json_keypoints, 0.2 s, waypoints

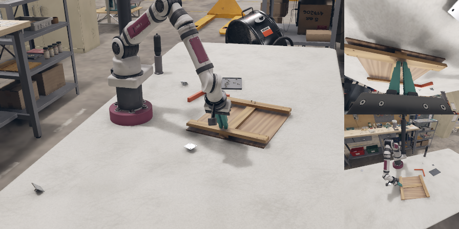R 386 -79 806, 6 55 -83, -100 8 -1, 6. Camera 624 -1317 1419, -30 86 -41, 95 31 -4
{"arm": {"points": [379.6, -145.0, 905.6, 399.2, -79.8, 805.9, 373.2, -77.8, 805.6]}}

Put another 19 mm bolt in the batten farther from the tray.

{"arm": {"points": [379.6, -145.0, 905.6, 406.7, -80.4, 806.1, 365.8, -77.2, 805.5]}}
